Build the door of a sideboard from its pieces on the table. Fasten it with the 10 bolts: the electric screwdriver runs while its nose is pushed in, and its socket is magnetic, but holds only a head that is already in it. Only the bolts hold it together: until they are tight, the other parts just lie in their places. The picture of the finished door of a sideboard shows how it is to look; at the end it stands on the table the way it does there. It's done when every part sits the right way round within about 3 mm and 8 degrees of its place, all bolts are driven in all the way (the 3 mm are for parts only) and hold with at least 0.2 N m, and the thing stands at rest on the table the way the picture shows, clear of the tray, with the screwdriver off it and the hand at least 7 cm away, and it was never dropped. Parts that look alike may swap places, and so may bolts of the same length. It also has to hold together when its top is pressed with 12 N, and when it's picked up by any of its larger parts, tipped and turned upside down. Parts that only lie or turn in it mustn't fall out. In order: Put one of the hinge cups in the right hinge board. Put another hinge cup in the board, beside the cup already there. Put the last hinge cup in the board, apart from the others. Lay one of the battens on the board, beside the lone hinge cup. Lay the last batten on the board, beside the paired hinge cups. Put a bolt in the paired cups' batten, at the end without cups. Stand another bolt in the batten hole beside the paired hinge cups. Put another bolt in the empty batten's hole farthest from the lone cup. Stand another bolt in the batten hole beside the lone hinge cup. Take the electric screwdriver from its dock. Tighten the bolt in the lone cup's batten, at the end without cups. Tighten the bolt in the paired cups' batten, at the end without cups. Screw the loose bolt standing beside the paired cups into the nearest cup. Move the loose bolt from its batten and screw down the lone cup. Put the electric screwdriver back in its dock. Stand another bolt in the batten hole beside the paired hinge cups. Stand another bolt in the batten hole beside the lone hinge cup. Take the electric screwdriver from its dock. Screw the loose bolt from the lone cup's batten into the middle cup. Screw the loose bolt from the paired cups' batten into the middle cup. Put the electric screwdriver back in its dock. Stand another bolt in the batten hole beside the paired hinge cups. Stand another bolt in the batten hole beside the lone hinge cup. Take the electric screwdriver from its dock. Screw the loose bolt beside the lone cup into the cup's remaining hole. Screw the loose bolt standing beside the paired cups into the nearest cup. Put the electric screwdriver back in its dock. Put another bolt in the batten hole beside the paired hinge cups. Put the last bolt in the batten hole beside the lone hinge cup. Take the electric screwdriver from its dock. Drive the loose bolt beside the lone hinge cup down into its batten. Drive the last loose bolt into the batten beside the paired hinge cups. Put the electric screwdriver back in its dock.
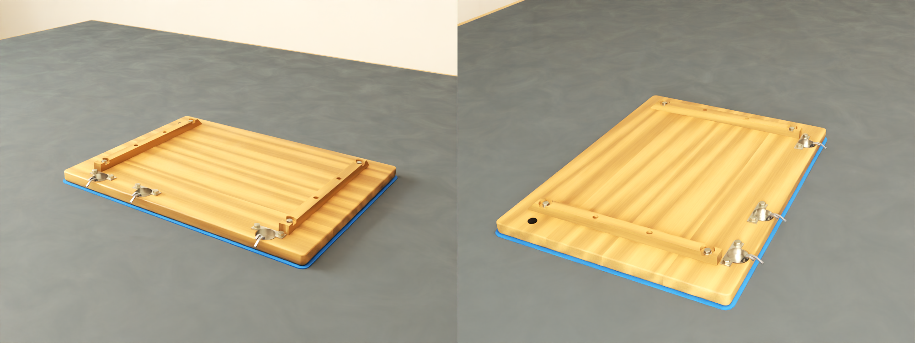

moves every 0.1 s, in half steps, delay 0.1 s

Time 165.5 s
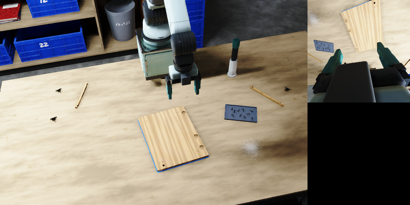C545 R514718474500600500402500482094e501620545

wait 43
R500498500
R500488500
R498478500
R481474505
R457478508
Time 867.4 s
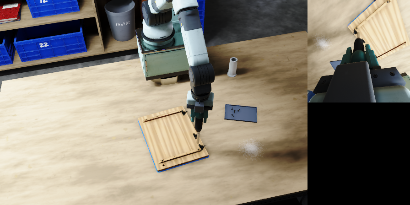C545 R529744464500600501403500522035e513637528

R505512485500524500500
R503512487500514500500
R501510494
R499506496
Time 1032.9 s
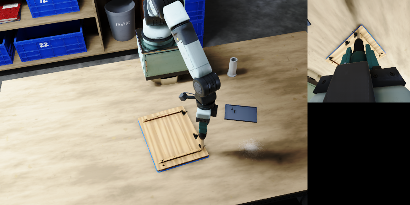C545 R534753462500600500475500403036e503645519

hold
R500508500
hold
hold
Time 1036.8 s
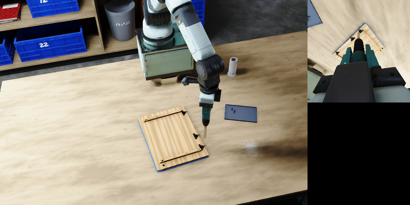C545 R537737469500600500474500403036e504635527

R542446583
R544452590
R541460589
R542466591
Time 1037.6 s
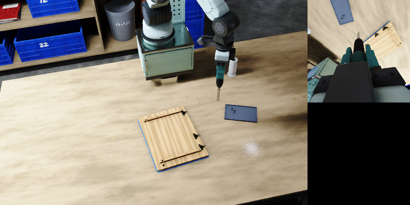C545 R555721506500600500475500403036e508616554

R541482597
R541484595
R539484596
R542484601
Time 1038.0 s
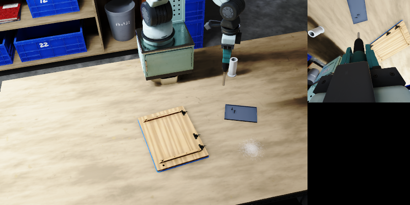C545 R564717527500600500474500403036e509612565

R543486605
R543492605
R540496601
R538500600
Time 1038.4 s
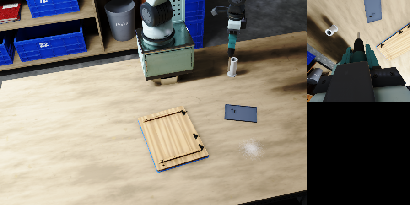C545 R573715548500600499474499403036e510610573

R538500600
R537504596
R536508594
R530512583
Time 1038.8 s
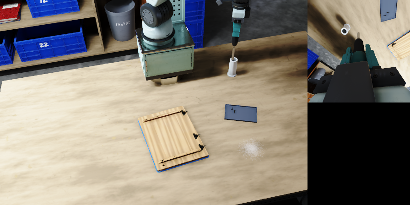C545 R580716569500600499474499403036e514610577

R523514573
R517518556
R513522540
R508522525
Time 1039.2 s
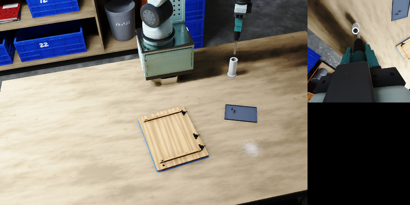C545 R586721584500600499474499403036e521612579

R503518512
R500510502
hold
R500498500500498500500
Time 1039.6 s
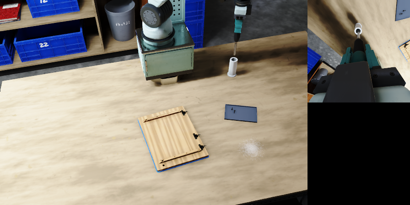C545 R586724585500600500475500403036e523613578

hold
hold
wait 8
R500502500
R500508500
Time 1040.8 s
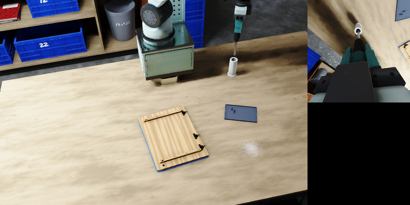C545 R586723585500600500475500403036e523613578

R500520500
R502536500
R502550500
R500562502
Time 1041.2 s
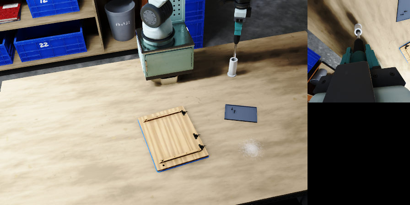C545 R586728585500600499475499403036e526615577

R500568502
R500566502
R499560502
R498546500
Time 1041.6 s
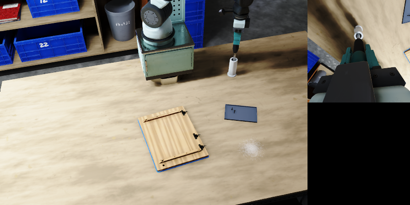C545 R586742586500600499475499403036e537620574

R500534498
R502520500
R500510500
hold
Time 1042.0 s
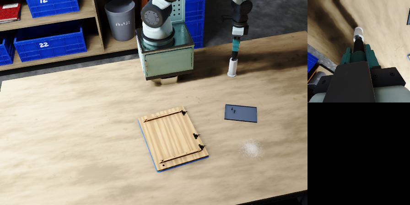C545 R586750585500600499475499403036e543624574

R500500500
hold
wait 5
R500502500
R500506500
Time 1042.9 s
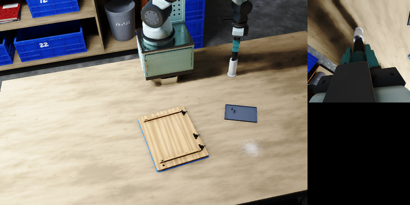C545 R586751586500600499475499403036e543624574

R500508500
R500510500
R500510500
R500508500
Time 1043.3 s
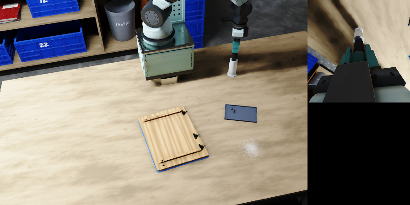C545 R586753586500600499475499403036e544625574

R500506500
R500504500
R500504500
hold
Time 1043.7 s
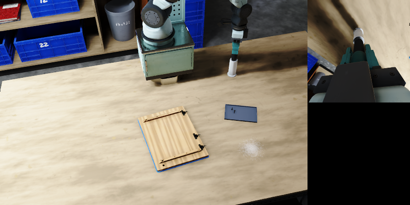C545 R586755586500600499475499403036e546626574

R500500500
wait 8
Re502498516
R500502500500500500526
hold
hold
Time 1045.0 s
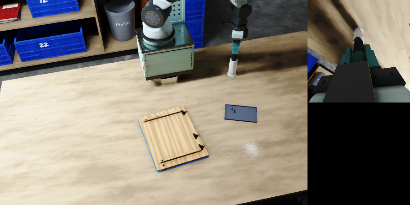C545 R586755586500600500475499403036e546626576

hold
R500500500
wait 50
R500498500
R500490500
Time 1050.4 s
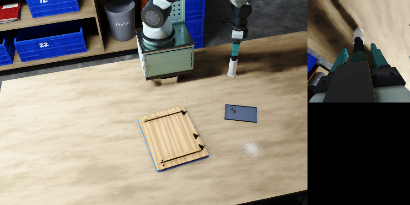C545 R586755586500600499475499403062e546626576

R502480500
R502466500
R502454500
R500442500
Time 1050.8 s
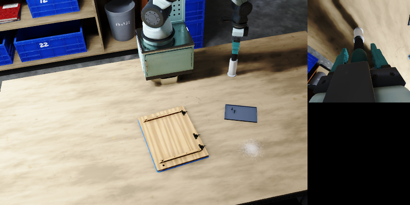C545 R586751586500600499475499403062e543624576

R500438500
R500436500
R499436496500502500500
R498438482500508500500
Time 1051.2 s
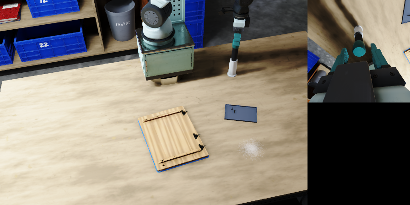C545 R587738586500600499475499403062e533618577

R498444464500520500500
R496466441498540500500
R495496425498554500460
R495524417498562500460
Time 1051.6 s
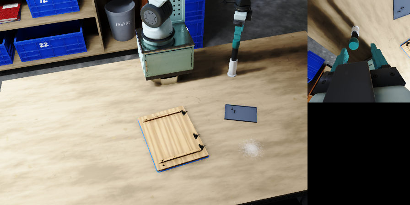C545 R586727576500600499456499410062e525614577

R495542417498560500460
R494554415496558501462
R495558417496554499500
R498558420498552499500
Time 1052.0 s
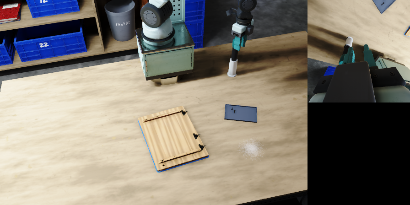C545 R585735561499600498425497433022e530617572

R498560422498550499500
R496566423496550499500
R495568427495548497500
R497568427497546497500
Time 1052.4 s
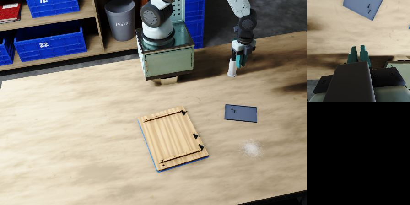C545 R584748544498600496406497466011e538624564

R496572423498546499500
R497574425498546499500
R496572429495544497500
R497572433495542497500
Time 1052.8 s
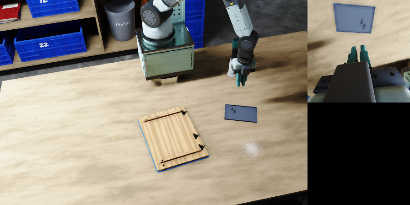C545 R583763529498600495400498499011e547636555

R500568438497536497500
R497564445498530499500
R496556456498520499500
R497546470500510498500
